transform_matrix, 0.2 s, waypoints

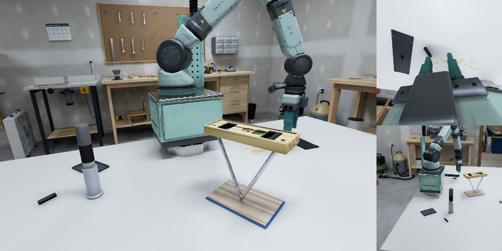R 218 347 114, 0 -1 -100, 46 -89 1, 40. Camera 816 -258 370, -91 30 -30, 33 94 -4
matrix: 0.885 0.465 0.001 0.218 0.465 -0.885 -0.010 0.347 -0.003 0.009 -1.000 0.114; gripper: 0.040

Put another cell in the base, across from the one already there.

matrix: 0.797 0.604 0.002 0.196 0.604 -0.797 0.000 0.375 0.002 0.002 -1.000 0.089
